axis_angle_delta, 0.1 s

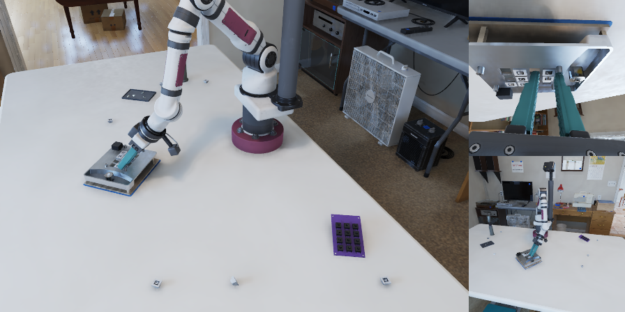R 433 35 51, 52 -34 -78, 65 75 11, 21. Camera 478 984 721, -30 -75 -59, -93 38 0

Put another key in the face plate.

position: -0.4 1.2 1.9; rotation: -0.01 -0.01 1.00 1.0
